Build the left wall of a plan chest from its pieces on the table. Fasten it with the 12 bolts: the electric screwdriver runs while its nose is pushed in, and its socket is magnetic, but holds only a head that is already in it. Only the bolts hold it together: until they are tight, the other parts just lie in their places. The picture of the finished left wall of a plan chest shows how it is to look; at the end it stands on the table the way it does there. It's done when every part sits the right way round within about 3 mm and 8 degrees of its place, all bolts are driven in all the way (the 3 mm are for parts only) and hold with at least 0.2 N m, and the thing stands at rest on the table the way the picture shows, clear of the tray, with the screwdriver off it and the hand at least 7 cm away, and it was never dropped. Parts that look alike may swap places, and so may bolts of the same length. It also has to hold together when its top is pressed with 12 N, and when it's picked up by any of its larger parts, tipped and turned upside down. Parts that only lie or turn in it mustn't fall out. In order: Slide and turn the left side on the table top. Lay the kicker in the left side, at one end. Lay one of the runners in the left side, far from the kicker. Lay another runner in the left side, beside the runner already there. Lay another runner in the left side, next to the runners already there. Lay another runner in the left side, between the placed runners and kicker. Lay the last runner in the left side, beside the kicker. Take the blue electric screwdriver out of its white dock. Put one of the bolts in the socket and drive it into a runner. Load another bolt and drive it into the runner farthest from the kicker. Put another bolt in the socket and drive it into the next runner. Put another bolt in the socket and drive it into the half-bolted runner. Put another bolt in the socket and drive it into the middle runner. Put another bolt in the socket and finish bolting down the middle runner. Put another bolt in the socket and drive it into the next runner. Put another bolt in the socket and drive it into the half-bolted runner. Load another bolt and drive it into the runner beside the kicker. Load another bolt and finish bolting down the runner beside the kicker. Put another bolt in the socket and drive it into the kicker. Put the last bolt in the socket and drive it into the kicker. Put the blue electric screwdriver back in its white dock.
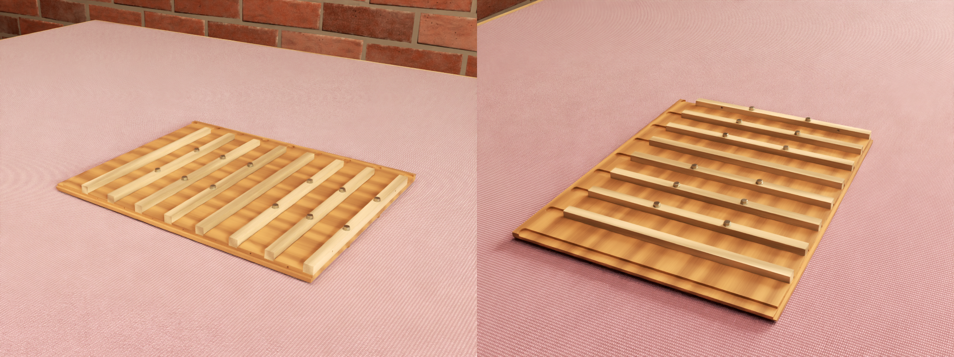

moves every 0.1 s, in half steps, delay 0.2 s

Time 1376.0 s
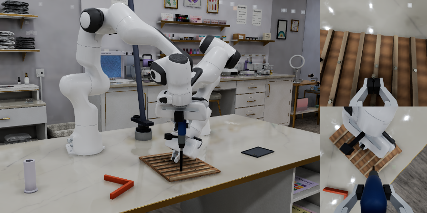C510 R523579566509594533596500472034e438473618 L516624593450581468447501585002e576505673

L501508501
hold
hold
hold
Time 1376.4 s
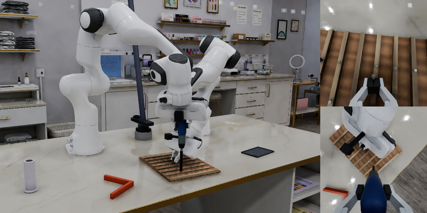C510 R523579566509594533596500472034e438473618 L516624593450581468447501585002e576505673

hold
hold
hold
hold
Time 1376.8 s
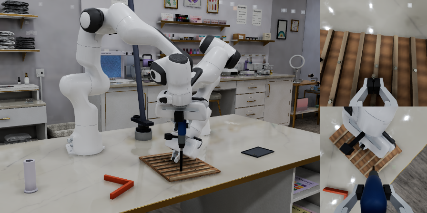C510 R523579566509594533596500472034e438473618 L516624593450581468447501585002e576505673

hold
hold
R499506501
R499510501
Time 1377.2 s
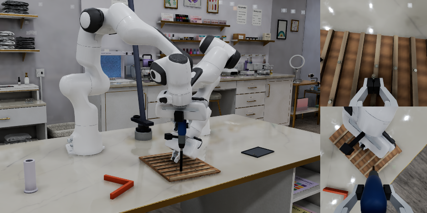C510 R523579566509594533596500472034e438473618 L516624593450581468447501585002e576505673

R499512501
R497512500
hold
hold
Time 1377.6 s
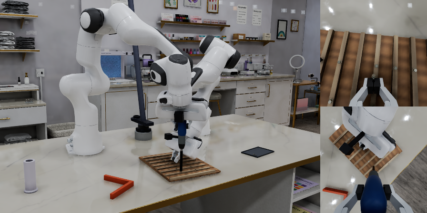C510 R523579566509594533596500472034e438474618 L516624593450581468447501585002e576505673

R499510501
hold
hold
hold
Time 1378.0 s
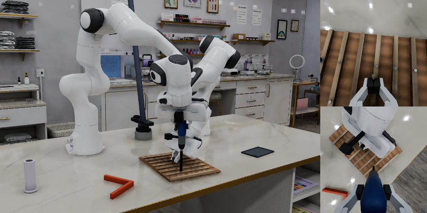C510 R523580566509594533596500472034e438474618 L516624593450581468447501585002e576505673

R499510501
hold
hold
R499510501
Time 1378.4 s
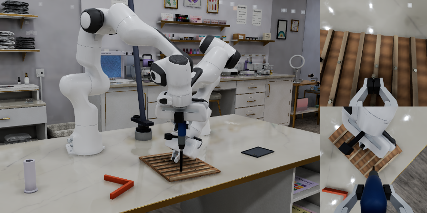C510 R523580566509594533596500472034e438474618 L516624593450581468447501585002e576505673

hold
hold
hold
R499510501
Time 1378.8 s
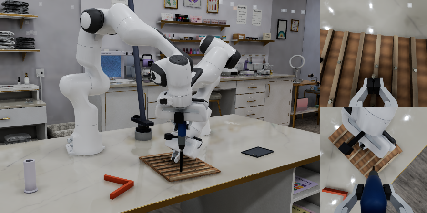C510 R523580566509594533596500472034e438474618 L516624593450581468447501585002e576505673

hold
hold
hold
hold
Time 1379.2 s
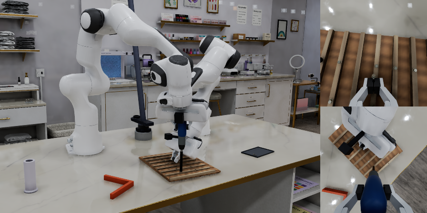C510 R523580566509594533596500472034e438474618 L516624593450581468447501585002e576505673

hold
hold
hold
hold
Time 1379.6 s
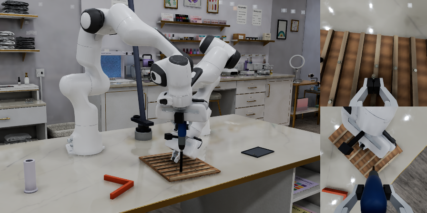C510 R523580566509594533596500472034e438474618 L516624593450581468447501585002e576505673

hold
hold
hold
hold
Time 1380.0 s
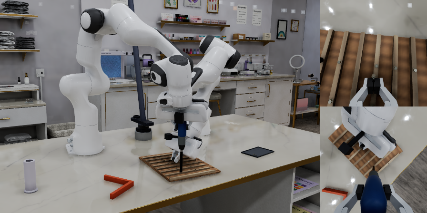C510 R523580566509594533596500472034e438474618 L516624593450581468447501585002e576505673

hold
hold
hold
hold
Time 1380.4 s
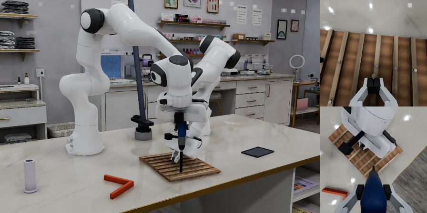C510 R523580566509594533596500472034e438474617 L516624593450581468447501585002e576505673

hold
hold
hold
hold
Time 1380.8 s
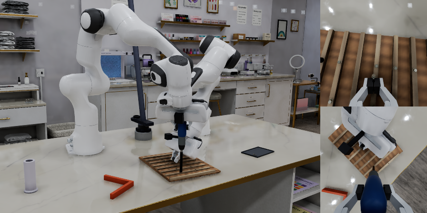C510 R523580566509594533596500472034e438474618 L516624593450581468447501585002e576505673

hold
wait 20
R497504500
R497500500
R497494500
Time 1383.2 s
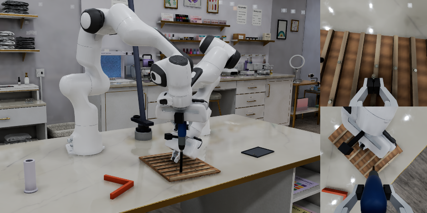C510 R523580566509594533596500472034e438474618 L516624593450581468447501585002e576505673

R499488501
R499478501
R501472501 L501506501
R501476501 L501500501
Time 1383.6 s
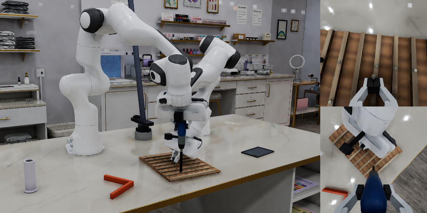C510 R522579566509594533596500472034e438473618 L516624593450581468447501585002e576505673

R500484500 L504492502
R500490500 L511476506
L521462511
L533452516
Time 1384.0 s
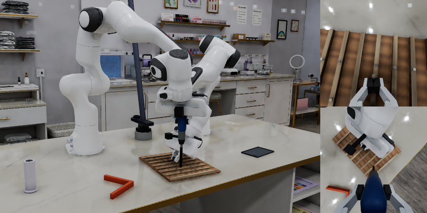C510 R522575566509594533596501472034e436473619 L516623594450581468446500584002e576504673

L546448518500502500500
L559438512498504504500
R500496500 L569432505497508505500
R500490503 L579436502497512508500
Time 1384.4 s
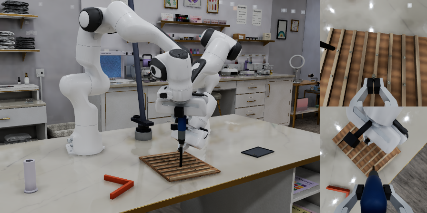C510 R522575567509594533596501472034e436473619 L524613597450581468447501585002e578496680

R501480507500500497500 L586446503495516512500
R505464517 L596462514493520522500
R508450533500500494500 L591480523488526532500
R514440557503500489500 L563510532486528542500
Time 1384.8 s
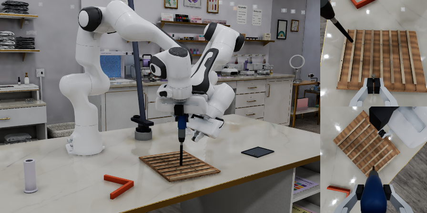C510 R522573567509594533596500472034e435472620 L538602598444577469453501588002e584486692

R518440578505500482500 L532534536486528547500
R523450592507500478500 L507544532488522540500
R526460598509500474500 L499536523491512526500
R523464595509500471500 L494520511496506514500
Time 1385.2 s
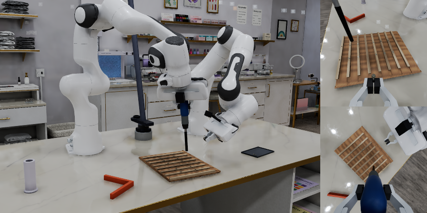C510 R525562578517592535596493472034e429468629 L551603604421557477471500596002e602491697

R518466583507500472500
R516484560507500481500 L500500500
R516504536503500489500
R512516516
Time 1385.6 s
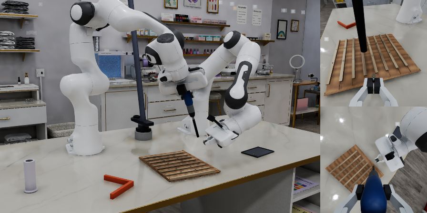C510 R531553599537584540592473471034e421465640 L551607606413545480477500597002e609499696

R508512506 L500500500
R503508500
R501502499
hold
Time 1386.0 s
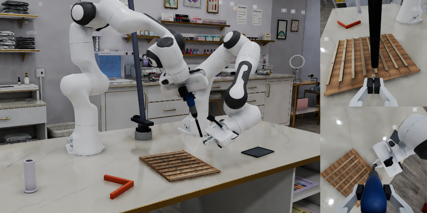C510 R533556603539583540591471470034e421465640 L551607607413545480477500597002e609499696

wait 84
R501500499
R506504500
R508510500501500499500
R508514503
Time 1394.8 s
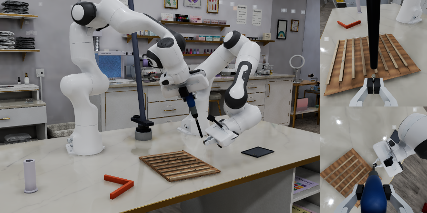C510 R533557602539583540591471470034e421465640 L551607607413545480477500597002e609499696

R507516502
R507514502
R504512499
R504510502
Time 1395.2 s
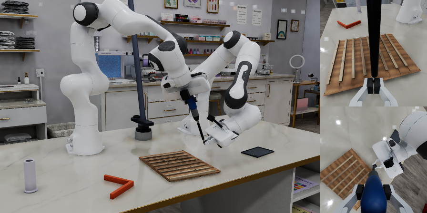C510 R535560603540582541591471470034e423466638 L551607607413546480477500597002e609499696

R504512502
R507514502
R507514502
hold
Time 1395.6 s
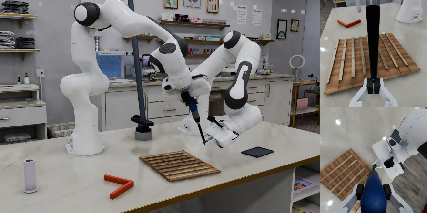C510 R536562603540582541591471470034e425466637 L551608607414546479477500597002e609499696

R503504503
R497496500
R494492500
hold
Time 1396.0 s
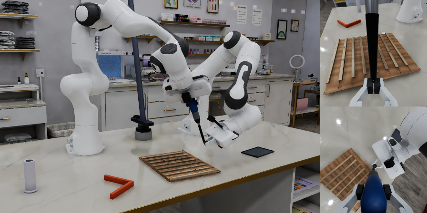C510 R536562603539583541591472471034e426466637 L551608607414546480477500597002e609499696

R500496500
hold
hold
R500498500
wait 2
L500500500
hold
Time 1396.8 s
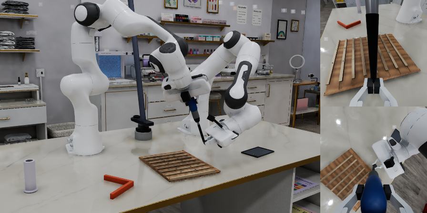C510 R536561603539582541591471470034e425466637 L551607607413545480477500597001e609499696

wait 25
L500502500500500500519
hold
hold
hold
hold
hold
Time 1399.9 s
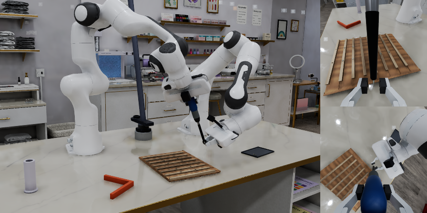C510 R536561603540582541591471470034e425466637 L551608607413545480477500597020e609499696

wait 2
L500498500
hold
R497498500 L507496502
R496498498 L517490504
R492498494499500501500 L534486508499502496496
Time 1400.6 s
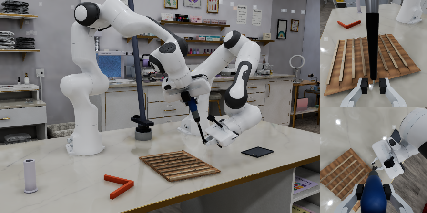C510 R536561603540582541591471470034e425466637 L551607607413545480477500597020e609499696

R488500484498500504500 L549488515496504487500
R492504464498500510500 L565496522493510474496
R503508441496500517500 L576510525488516457500
R514512420494500524500 L583520527485524444500
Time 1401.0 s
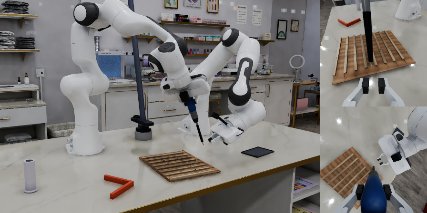C510 R534561600538584540592473471034e424466638 L559605609416550480479503598016e608495700

R523512409494500527500 L585524532484530437500
R529514404493500525500 L587526532484534437500
R534512403493500522500 L587526532488538438503
R530514411495500518500 L590526532492540443500
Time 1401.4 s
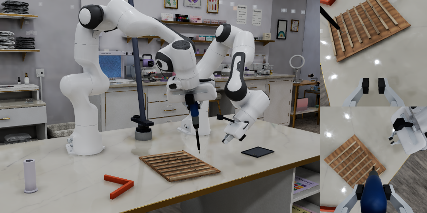C510 R537564584521590537595489472034e433469628 L576609615438577486501519598016e600486703

R522518429497502511500 L592526533495542446496
R514524455497502505500 L592524533496542450500
R507526478 L589518533498542453496
R503522495 L587516532501542459500
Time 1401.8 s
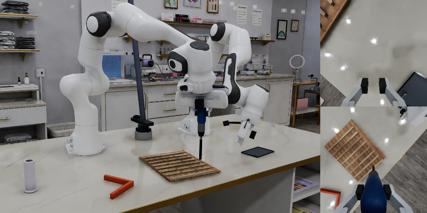C510 R542567568510593534596500472034e444477616 L593614621466594493533519593019e593482703

R501516501 L585518532502542466500
R500510503 L571526528503536476500e515512492
L550532523502526485500
L529532514500514492500
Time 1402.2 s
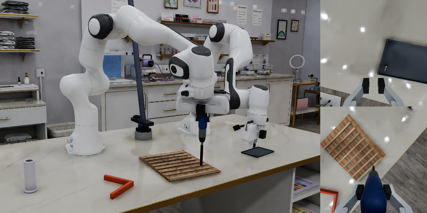C510 R543572565510594533596500471034e447480613 L614618628494600499566504575015e591482702

L511524503499506496503
L501514499
L499506499500500500496
L500500500
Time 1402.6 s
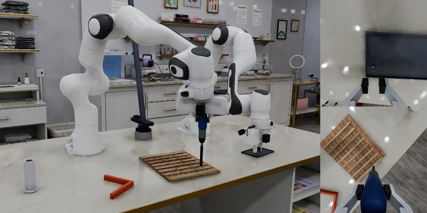C510 R543573565510594533596500471034e447480613 L619624631499600500573500569018e594485700

hold
hold
hold
hold
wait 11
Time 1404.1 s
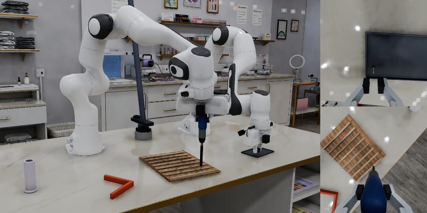C510 R543573565510594534596500471034e447480613 L619624631499600500573500569014e594485699

hold
hold
hold
hold
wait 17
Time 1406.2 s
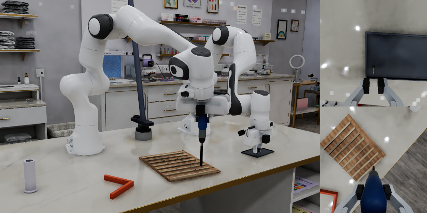C510 R543573565510594534596500471034e447480613 L619624631499600500573500569014e594485699

hold
hold
hold
hold
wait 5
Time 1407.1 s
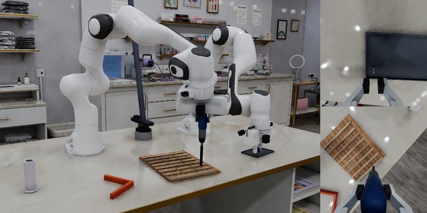C510 R543573565510594534596500471034e447480613 L619624631499600500573500569014e594485699

hold
hold
hold
hold
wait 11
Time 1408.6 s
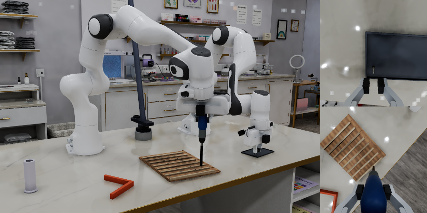C510 R543573565510594534596500471034e447480613 L619624631499600500573500569014e594485699

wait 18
L500500500500500500496
R500500500 L499500501494500505500
R499504499 L497504503488502511500
R499506499 L498508504485502516500
R497508497 L497510503485502516500
R499506499 L499508501491500511500
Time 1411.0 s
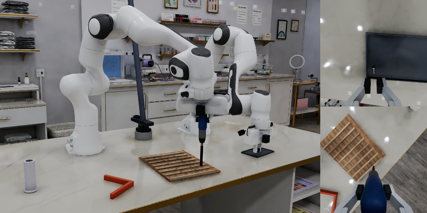C510 R543573565510594533596500471034e447480613 L619624631496600496573506568010e597486701

R499506499 L499506499496500504503
R499504499 L499506499
R500502500 L501506501
R500500500 L500504500
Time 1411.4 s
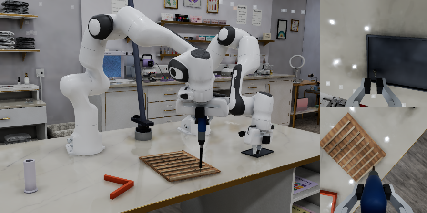C510 R542575565510594534596500471034e447480613 L618626631488599489573516567010e602487703

L500504500500500500503
L500504500500500500496
L500504500
hold
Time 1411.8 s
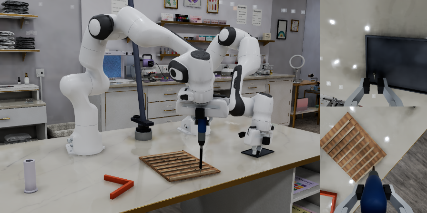C510 R542575565510594534596500471034e447480612 L618627631488599489573516567013e603488703

L500502500
hold
hold
hold
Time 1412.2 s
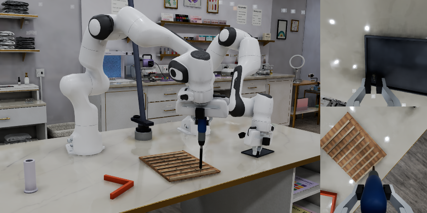C510 R542575565510594534596500471034e447480612 L618628631488599489573516567009e603489703

L501502501500500500503
L501502501500500500503
L501500504500500500503
L501500501503500497497
L501500501506500495500
L500502500510500491500
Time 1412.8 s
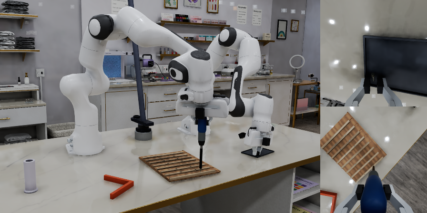C510 R542575565510594534596500471034e447480612 L618628632488599489573516567012e603489703

R500498500 L501502501511500488500
L499502499511500488500
L500500500511500488500
L500500500
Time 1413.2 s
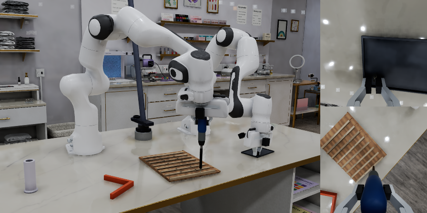C510 R542575565510594534596500471034e447480612 L618628632494600495573508567007e599488699

L500500500504500496500
L501502501
hold
hold
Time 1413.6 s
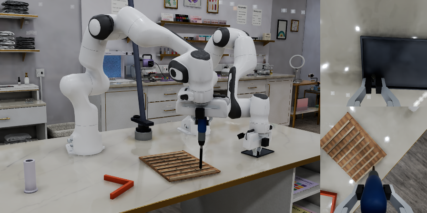C510 R542575565510594534596500471034e447480612 L619628632499600500573500568007e595488697

hold
hold
hold
hold
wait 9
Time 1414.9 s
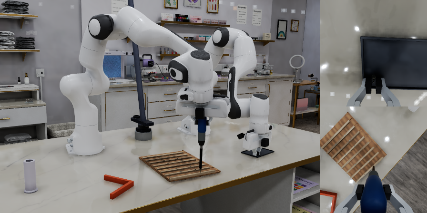C510 R542575565510594534596500471034e447480612 L618629632500600501573500568007e595488696

hold
hold
hold
R500500500
hold
hold
R500500500
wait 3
